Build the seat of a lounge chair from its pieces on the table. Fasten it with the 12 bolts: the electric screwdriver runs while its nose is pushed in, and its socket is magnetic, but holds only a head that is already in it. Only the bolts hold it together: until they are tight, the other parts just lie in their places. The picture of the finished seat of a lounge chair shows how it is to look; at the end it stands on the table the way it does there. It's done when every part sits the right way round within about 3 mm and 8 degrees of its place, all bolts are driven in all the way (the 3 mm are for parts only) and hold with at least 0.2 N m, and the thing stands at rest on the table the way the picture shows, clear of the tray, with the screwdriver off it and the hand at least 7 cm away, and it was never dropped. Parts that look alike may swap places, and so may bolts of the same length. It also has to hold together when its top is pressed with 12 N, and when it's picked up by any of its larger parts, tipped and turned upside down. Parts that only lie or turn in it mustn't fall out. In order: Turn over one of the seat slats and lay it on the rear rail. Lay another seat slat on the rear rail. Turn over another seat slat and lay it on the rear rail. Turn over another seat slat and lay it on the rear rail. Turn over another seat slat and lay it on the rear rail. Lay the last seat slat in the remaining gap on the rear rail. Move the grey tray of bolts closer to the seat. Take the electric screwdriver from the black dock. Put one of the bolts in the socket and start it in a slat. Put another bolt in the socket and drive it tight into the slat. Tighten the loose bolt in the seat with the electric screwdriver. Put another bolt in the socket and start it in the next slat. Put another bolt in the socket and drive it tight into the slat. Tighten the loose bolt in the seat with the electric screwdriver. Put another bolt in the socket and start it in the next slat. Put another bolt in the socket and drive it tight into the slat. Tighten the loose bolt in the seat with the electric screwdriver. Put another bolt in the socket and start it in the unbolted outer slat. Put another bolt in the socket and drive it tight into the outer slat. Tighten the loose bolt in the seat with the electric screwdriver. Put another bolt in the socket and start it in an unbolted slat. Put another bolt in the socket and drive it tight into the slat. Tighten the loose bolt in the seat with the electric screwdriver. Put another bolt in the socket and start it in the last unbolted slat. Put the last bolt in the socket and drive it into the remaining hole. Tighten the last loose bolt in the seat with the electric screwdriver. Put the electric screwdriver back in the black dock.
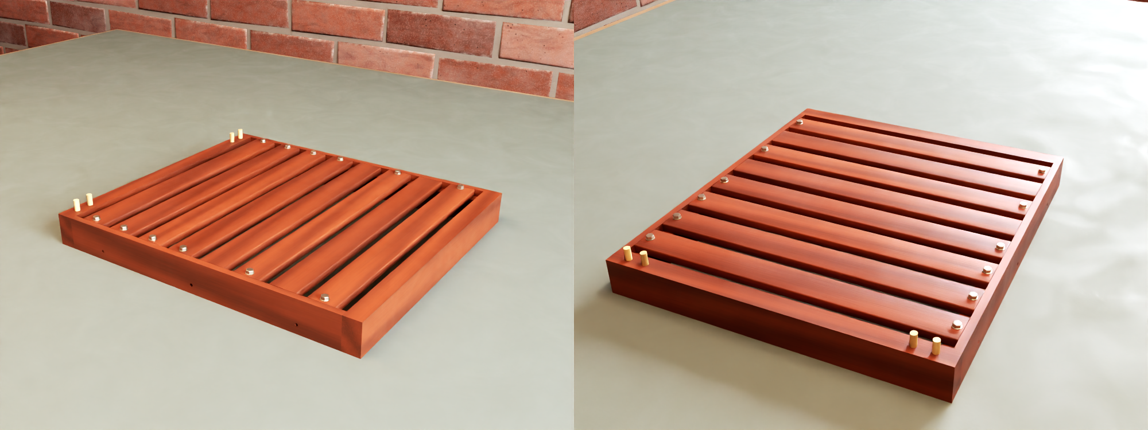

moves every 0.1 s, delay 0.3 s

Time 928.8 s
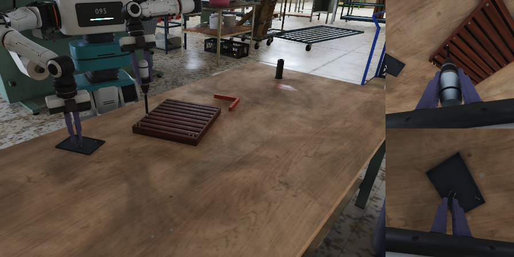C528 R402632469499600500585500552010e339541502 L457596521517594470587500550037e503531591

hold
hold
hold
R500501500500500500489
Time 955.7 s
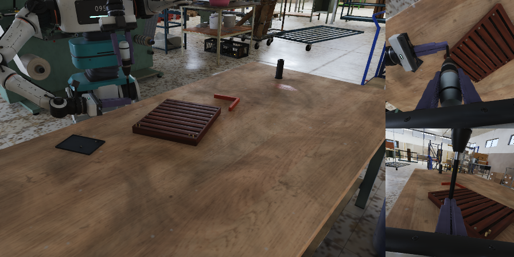C528 R439616525586510550550500413001e318577516 L440578523517594470586500550037e492519583

hold
hold
hold
hold
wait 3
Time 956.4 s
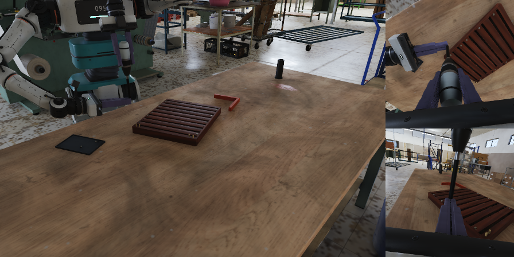C528 R439616525586510550550500413000e318577516 L440578523517594470587500550037e493519583

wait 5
R500499500500500500522
hold
hold
hold
L500498499
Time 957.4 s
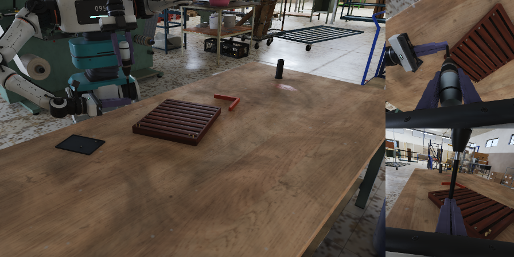C528 R439616525586511550550500413000e318577516 L440578523517594470587500550037e493519583

R497501499 L500496500
R494501497 L500493500
R491500494501501503500 L503491499
R488501491503501507489 L508491497
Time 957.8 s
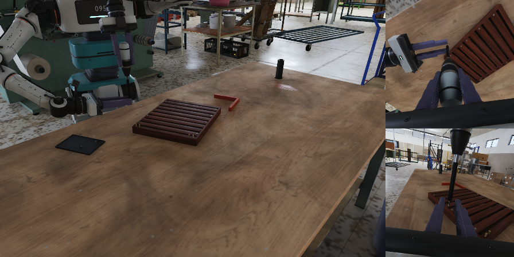C528 R439616525586510550550500413022e318576516 L440579523517594471587500550037e493520583

R486502487505502512500e491480491 L517492494
R485504484507504517500 L526495492
R486505483510505522500 L535499489
R486506483511507526500 L541502486
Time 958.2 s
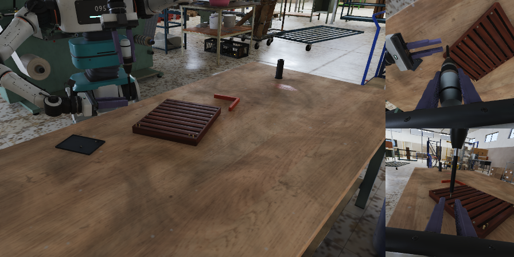C528 R435616522586515549549506413022e315574515 L443576522517594471587500550037e493519583

R486507481511509528500 L545505484
R486507481511510528500 L546507484
R486507481510512528500 L546507484
R486507482509514528500e512460491 L547507484
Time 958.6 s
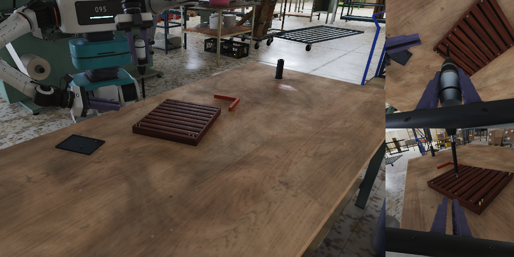C528 R430618515582534546537530412011e312561511 L456576518517594471587500550037e499521589

R486507482508516527500 L547506485
R485507481507517526500 L547506485
R484507480506518526500 L546506484
R484505480505519525500e518473498 L546506483
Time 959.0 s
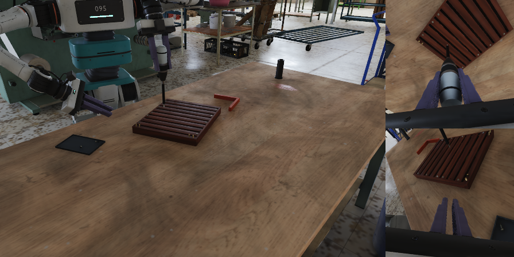C528 R422621506568563538498553415011e315545506 L479580510517594471587500550037e505525594

R484504480503521524500e515482499 L545506484e498506498
R484505480502522524500e515486499 L541506485499500499500
R484503479501523523500e517488498 L534506488
R484504480499524522500e516493498 L526513492
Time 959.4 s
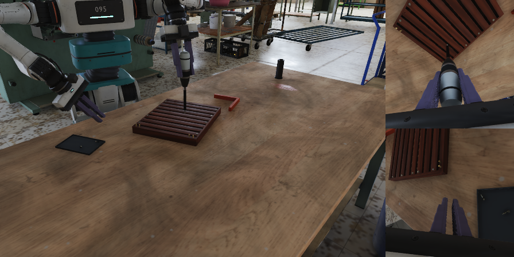C528 R415625497549583527455551427011e323531504 L500584503516594471587500550037e506529595

R484504480497525520500e515497499 L516513494
R484504481496524519500e516501499 L508510497
R485505483496522517500e516505498 L503507499
R487507485496520514500e515508497 L501504499
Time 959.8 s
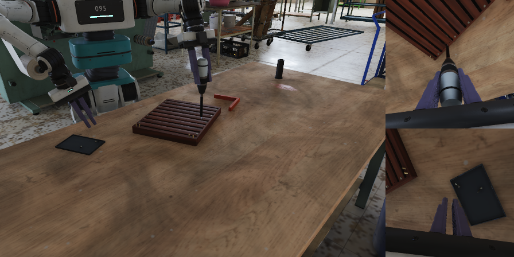C528 R409626488526596513419529449011e329527504 L514588498517594471587500550037e505530593

R490510489496515511500
R494511493497510507500
R497509497498505504500
R498506499
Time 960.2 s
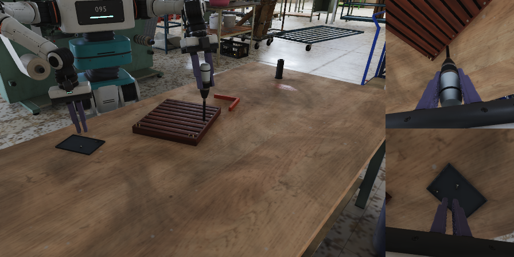C528 R402628481505600502403506477011e335528503 L516592498517594470587500550037e505533593

R499503500
hold
R500500500
hold
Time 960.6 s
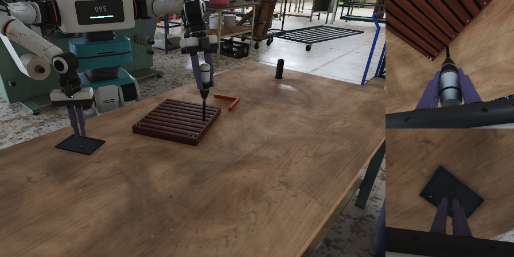C528 R401632480500600500401500483011e339530503 L516592498517594470587500550037e505533593

hold
hold
hold
hold
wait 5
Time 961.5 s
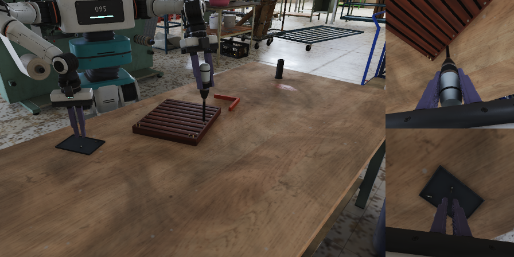C528 R401632479500600500401500483011e339530503 L516592498517594470587500550037e505533593

hold
hold
hold
hold
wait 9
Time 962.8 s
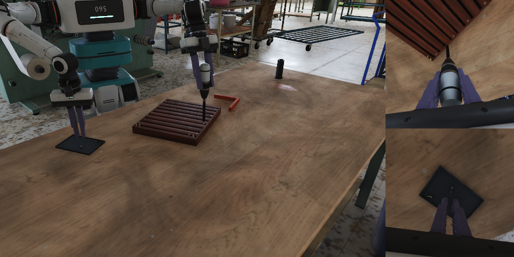C528 R401632479500600500401500483011e339530503 L516592498517594470587500550037e505533593

hold
hold
hold
hold
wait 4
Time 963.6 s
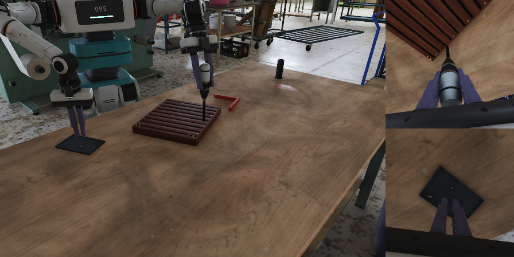C528 R401632479500600500401500483011e339530503 L516592498517594470587500550037e505533593

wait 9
R500501499 L500499501
R501504496 L499501503
R502508494500499500500 L499503504
R502511492 L499505504
R501512493500499500500 L499505503
R501511496 L499505502
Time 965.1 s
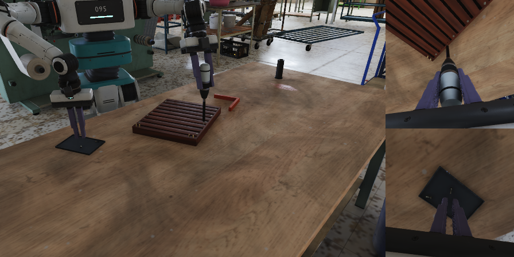C528 R401632479500600500401500483011e340530503 L516592498517594470587500550037e505533593

R500508498 L499504501
R500505499 L500504500
R500503500499500500496 L500503499
L499502499
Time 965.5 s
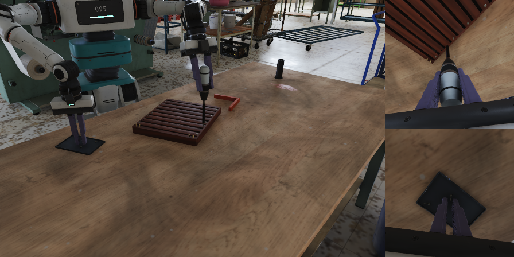C528 R402638476500600500402500482011e342534503 L515595499517594470587500550037e506534594

L499501500
R499500500 L500501500
hold
hold
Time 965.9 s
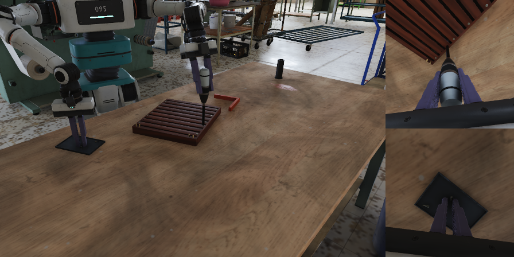C528 R402639476500600499402500482011e343535503 L515597499517594470587500550037e506535594

hold
R500500499
R501500498
R501500498
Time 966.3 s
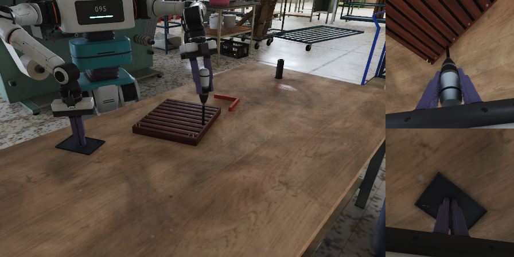C528 R402639476500600499402500482005e343535503 L515597499517594470587500550037e506535594

R501500498
R501501497
hold
hold
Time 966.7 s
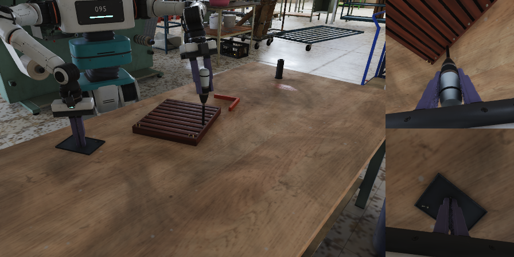C528 R402639475500600499402500482005e343535503 L515597499517594470587500550037e506535594

R500500500500500500495
L500501500
hold
hold
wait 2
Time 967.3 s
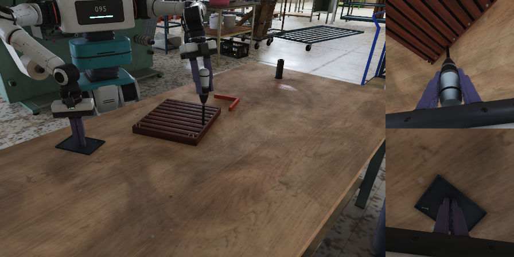C528 R402640474500600499402500482005e343536503 L515597499517594470587500550037e506535594

hold
hold
hold
hold
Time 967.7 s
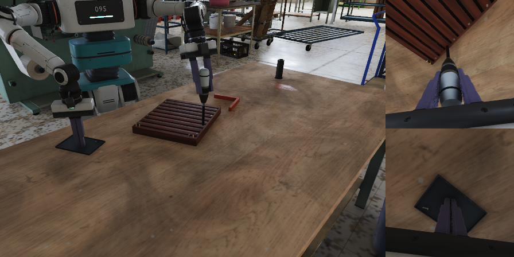C528 R402640474500600499402500482001e343536503 L515597499517594470587500550037e506535594

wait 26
L500502500
L500504500
L500506500
L500507500
hold
hold
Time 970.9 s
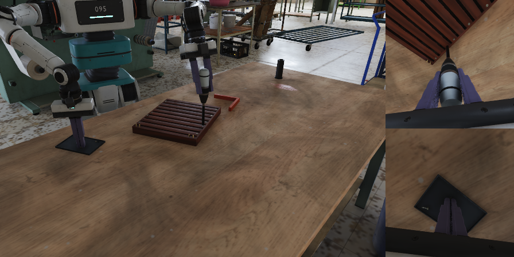C528 R402639474500600499402500482001e343536503 L515597499517594470587500550037e506535594

hold
hold
hold
hold
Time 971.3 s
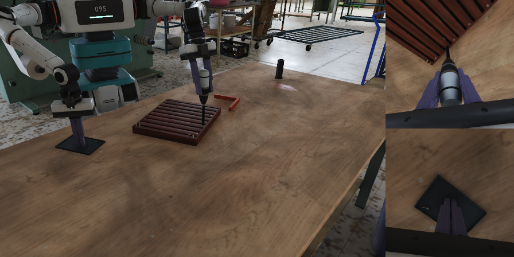C528 R402639474500600499402500482001e343536503 L515598499518594470587500550037e506536594

hold
hold
hold
hold
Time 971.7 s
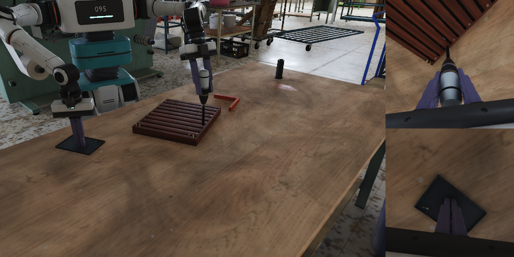C528 R402640474500600499402500482001e343536503 L515598499518594470587500550037e506536594

hold
hold
hold
L500503500
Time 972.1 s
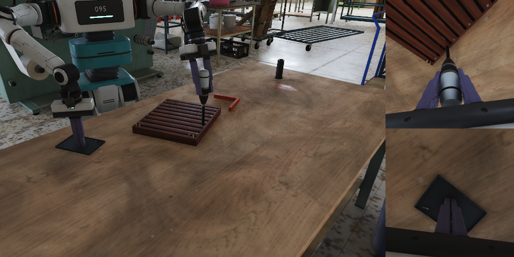C528 R402639474500600499402500482001e343536503 L515598499518594470587500550037e506536594

L500502500
L500500500
L500499500
L500499500
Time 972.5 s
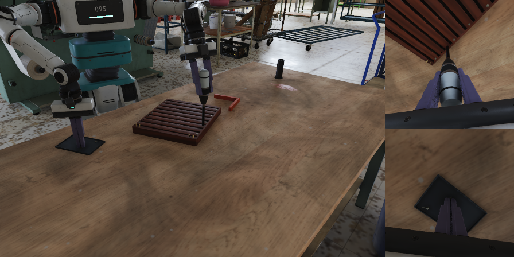C528 R402639474500600499402500482001e343536503 L515598499518594470587500550037e506536594

hold
hold
hold
hold
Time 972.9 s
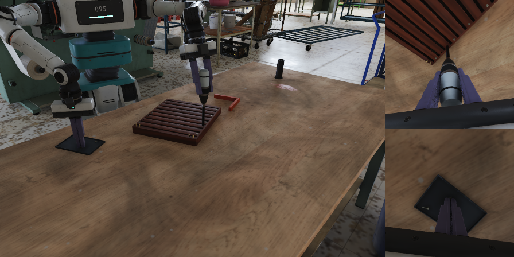C528 R402640474500600499402500482001e343536503 L515597499518594470587500550037e506535594

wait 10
R500498500 L500501500
R500495500500499500500 L500503500
R502491501501498498500 L500505500
R503489504502496497500 L500507500
R505488508503491494500
R508488511504487491500 L500506500
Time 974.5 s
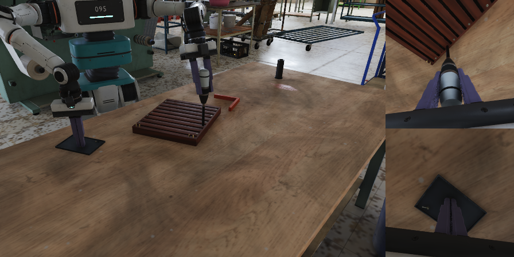C528 R402638474500600499402500481001e343535503 L515598499517594470587500550037e506535594

R511490515504483487500
R513493519505479484500
R515494521504478482500
R516494521503478481500 L500506500
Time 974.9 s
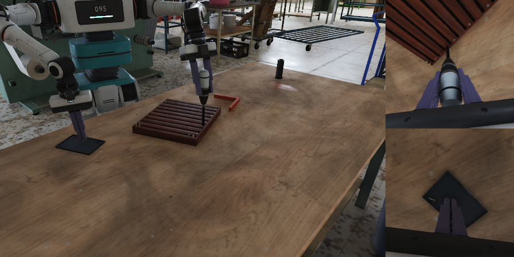C528 R404633478509600504405509469001e338534503 L515598499517594470587500550037e506536594

R515493521502477479500
R515493521501478478500
R515493521499479478500
R515493521497480478500
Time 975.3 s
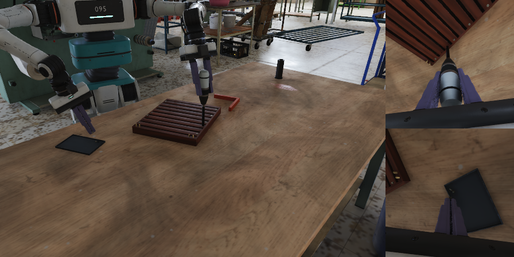C528 R411630486531594516426534442001e327539503 L515599499518594470587500550037e506536594

R514492521496480477500
R514492521496481476500
R514492520495483475500 L500506500
R514492520493485474500
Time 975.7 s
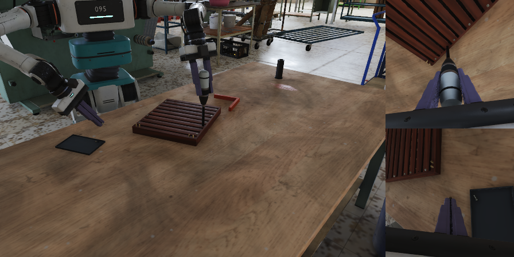C528 R416627495550582527457550425001e318547506 L515599499518594470587500550037e506536594

R513491520492486474500
R513491520491487474500
R513491520490488473500
R513491520490490473500 L500506500
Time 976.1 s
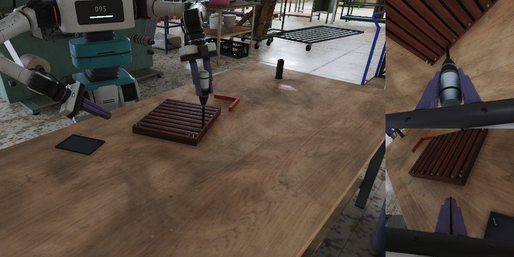C528 R423623505570560539504551414001e312558510 L515599499518594470587500550037e506536594

R513491520490492474500
R513492520490493475500
R515494518491495478500
R516496516493497483500e510520508
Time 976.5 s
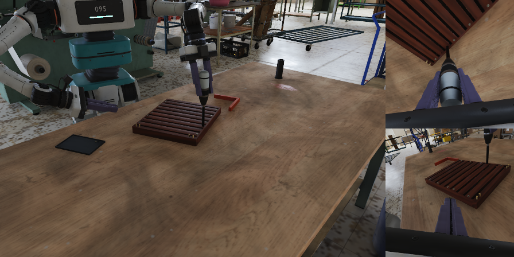C528 R428620513581538545533534412001e310570515 L515599499518594470587500550037e506536594

R516498514496498489500
R514499511497499494500
R510500506
R507501503
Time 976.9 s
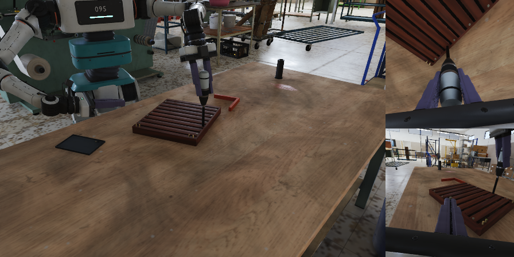C528 R435616522586514549549505413001e313582520 L515599499518594470586500550037e506536594

R503501501
hold
R500500500
hold
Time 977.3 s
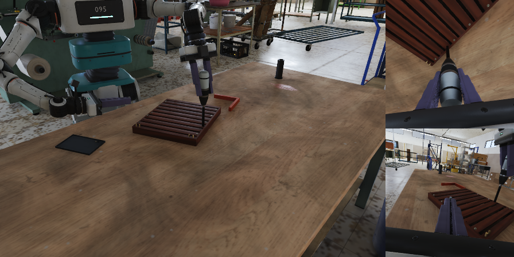C528 R440616525586510549550500413001e317584521 L515599499518594470587500550037e506536594

hold
hold
hold
hold
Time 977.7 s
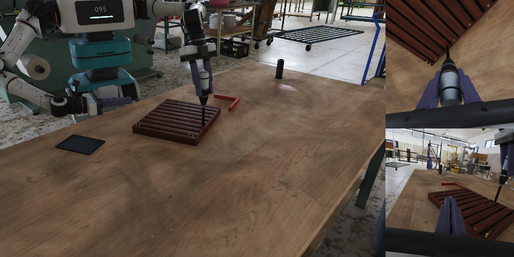C528 R440616525586510549550500413001e317584521 L515599499518594470587500550037e506536594

hold
hold
hold
hold
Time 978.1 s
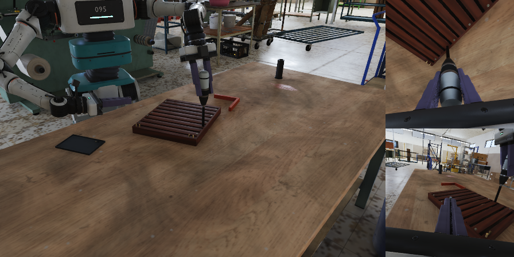C528 R440616525586510549550500413001e317584521 L515599499518594470587500550037e506536594

hold
hold
hold
hold
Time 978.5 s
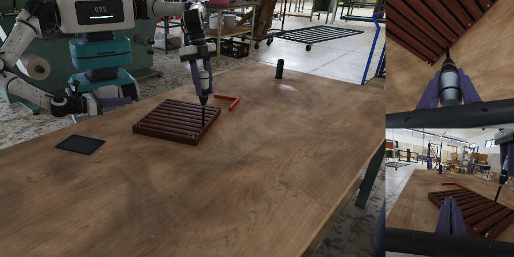C528 R440616525586510549550500413001e316584521 L515599499518594470587500550037e506536594

hold
hold
L500505500
L500504500
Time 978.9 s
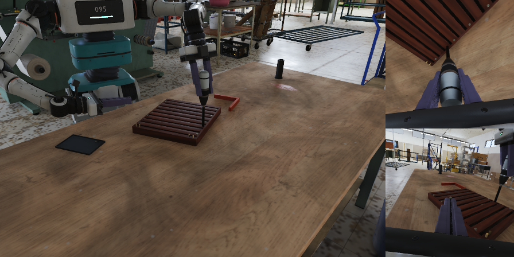C528 R440616525586510549550500413001e316584521 L515599499518594470587500550037e506536594

L498502501500500499500
L496501501499500498500
L493500503498500495500
L489499504497500492500
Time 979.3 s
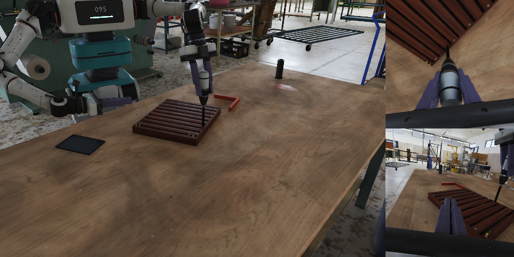C528 R440616525586510549550500413001e316584521 L515599499518594470587500550037e506536594

L485501505496500488500
L483502507495500486500
L483503507494500486500
L484504507495500486500
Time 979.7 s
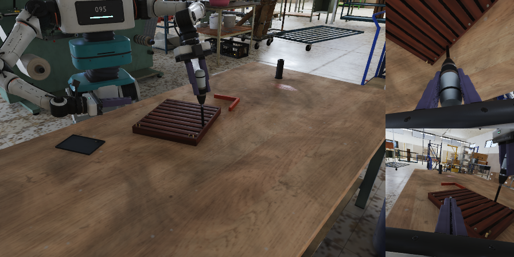C528 R440616525586510549550500413001e316584521 L512598500526591467586493551037e507535596

L487502505496500489500
L490499504497500492500
L492492503498500496500
L491486504
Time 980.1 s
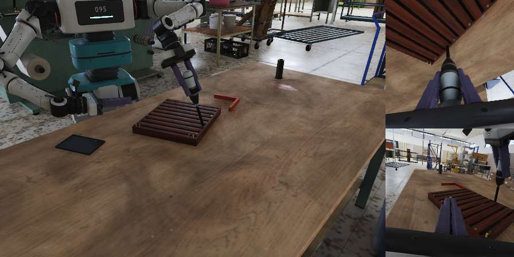C528 R440616525586510549550500413001e316584521 L504599503546580460583479552037e507534596

L487480505501500501500
L482477507502501504500
L475476509502501507500
L468478512503500509500
